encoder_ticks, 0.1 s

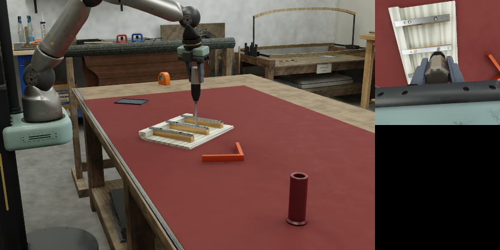R joints 34 32 5 79 7 65 -65, 573 -277 215, 14 10 -98, 53 -85 0, 33. Torso joints 430. Base. Camera -37 -1747 496, 35 90 -28, 93 -37 -2
2435,2408,2103,2944,2127,2791,1311,33,430,0,0,2048

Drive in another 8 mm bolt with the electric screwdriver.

2417,2399,2080,2956,2132,2773,1402,0,430,0,0,2048
